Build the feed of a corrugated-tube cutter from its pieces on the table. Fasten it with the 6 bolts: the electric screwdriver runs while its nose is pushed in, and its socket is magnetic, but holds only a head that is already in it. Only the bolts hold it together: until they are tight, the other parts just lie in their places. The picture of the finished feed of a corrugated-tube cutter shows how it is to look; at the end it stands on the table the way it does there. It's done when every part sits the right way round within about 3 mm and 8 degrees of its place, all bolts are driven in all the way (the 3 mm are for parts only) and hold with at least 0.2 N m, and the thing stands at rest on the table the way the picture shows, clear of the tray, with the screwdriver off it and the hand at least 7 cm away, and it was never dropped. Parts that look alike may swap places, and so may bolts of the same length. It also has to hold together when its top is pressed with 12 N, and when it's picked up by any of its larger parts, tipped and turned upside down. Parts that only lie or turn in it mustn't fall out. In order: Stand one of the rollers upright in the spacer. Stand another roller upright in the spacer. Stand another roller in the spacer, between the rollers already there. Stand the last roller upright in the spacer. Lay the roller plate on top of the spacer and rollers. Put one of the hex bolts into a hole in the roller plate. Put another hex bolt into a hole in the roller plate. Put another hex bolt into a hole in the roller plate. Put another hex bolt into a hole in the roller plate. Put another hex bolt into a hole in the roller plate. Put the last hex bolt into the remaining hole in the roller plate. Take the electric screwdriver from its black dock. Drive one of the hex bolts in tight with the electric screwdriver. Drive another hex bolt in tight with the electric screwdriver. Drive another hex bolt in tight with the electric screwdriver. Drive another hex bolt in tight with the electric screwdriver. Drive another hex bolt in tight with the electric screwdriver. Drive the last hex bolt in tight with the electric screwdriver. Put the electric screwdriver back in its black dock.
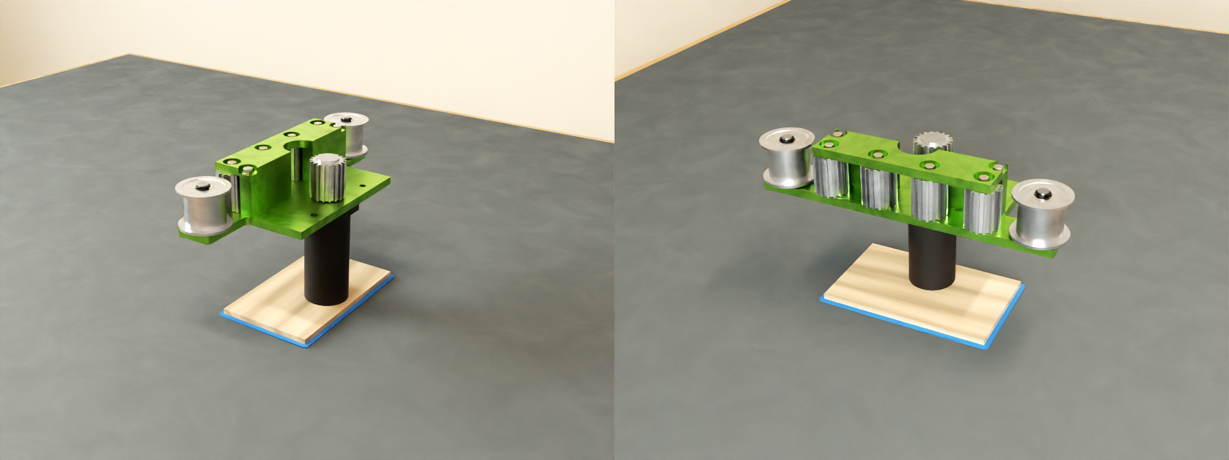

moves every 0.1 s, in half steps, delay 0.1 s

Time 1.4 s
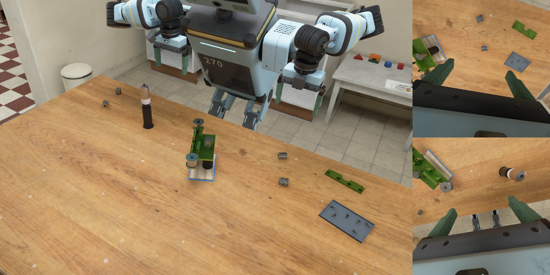C538 R471641533499600500416499554110e417608583 L573640467499600500584501446110e632589517

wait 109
B500501500
B500505500
B500511500
B500518500
B501524500
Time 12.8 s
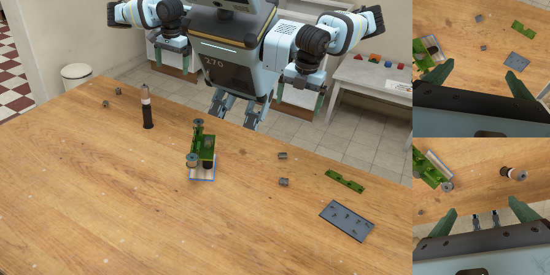C538 R473641532499600500416500554110e419608582 L575639466499600500584500446110e634589516

B501528500
B501531499
B500533499
B500534500
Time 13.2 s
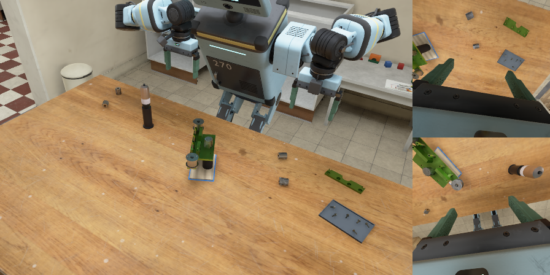C538 R483641526499600500416500554110e428608576 L584640459499600500584500446110e643589509

B501535500
B501534500
B501531500
B501527500
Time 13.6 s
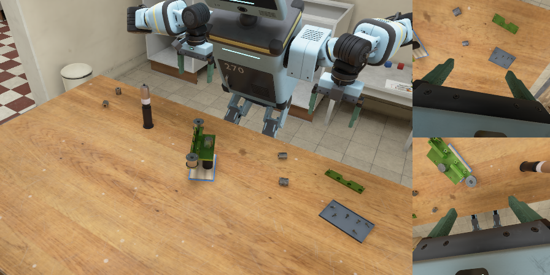C538 R497641516499600500416499554110e444608566 L599640450499600500584501446110e658589499

B500523499
B500518499
B500512500
B500506500
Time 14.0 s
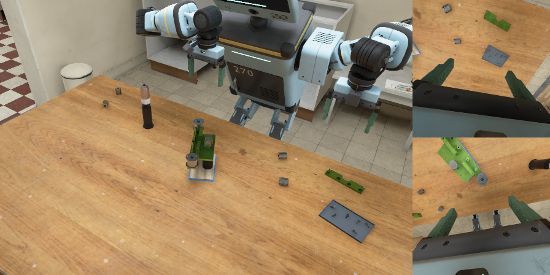C538 R504641512499600500416499554110e449608562 L606640445499600500584501446110e664589495

hold
hold
hold
hold
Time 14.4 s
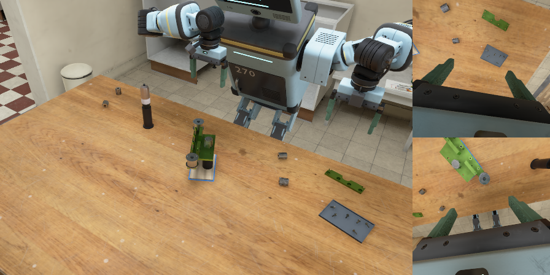C538 R505641511499600500416500554110e451608561 L606639445499600500584500446110e665589494

hold
hold
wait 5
R500502500 L500502500
hold
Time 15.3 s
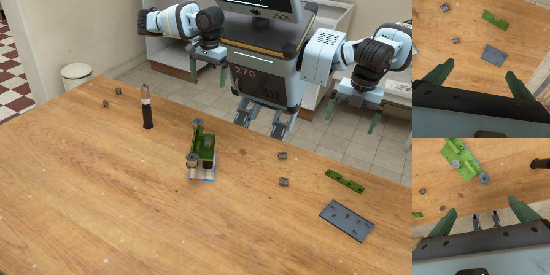C538 R505641511499600500416499554110e451608561 L607640444499600500584500446110e665589494

R500502500e498490503 L500502500e502484497
Le502474497
Re497480505 Le503472495
Re497484505 L500506500e503474495
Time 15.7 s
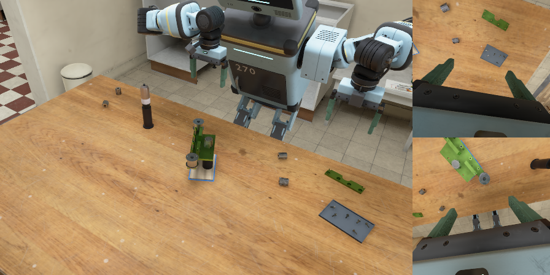C538 R505641511499600500416499555110e450605562 L607640444499600500584500446110e666585494

Re498478506 Le502470497
Re498478506 Le500470496
Re500478507 Le500470496
Re500480507 L500500500e499472497
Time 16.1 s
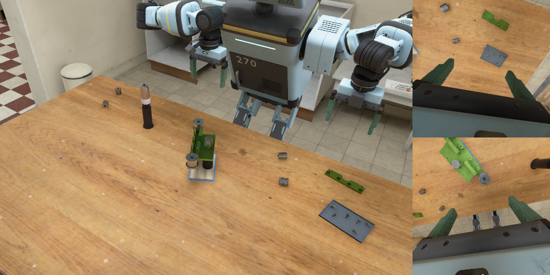C538 R505641511499600500416499554110e450601563 L607640444499600500584501446110e666580493

R500498500 L500498500e498474499
hold
L500496500e500488500
hold
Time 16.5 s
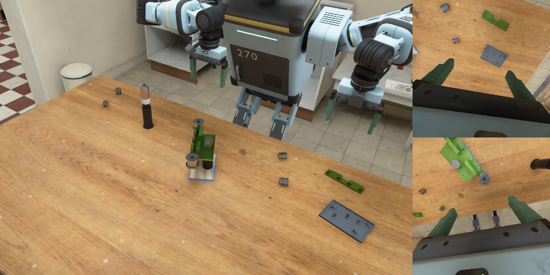C538 R505641511499600500416500554110e450598564 L606640444499600500584500446110e666575493

L500496500
hold
hold
hold
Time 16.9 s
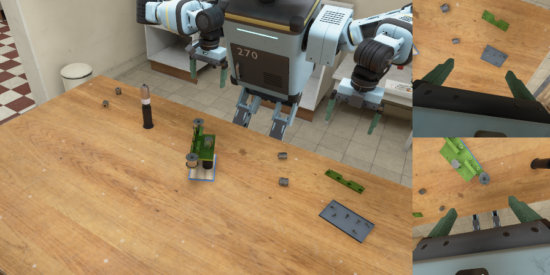C538 R505641511499600500416499554110e450597564 L607640444499600500584501446110e666574493

hold
hold
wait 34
L500500496496500502500
L501502491494500506500
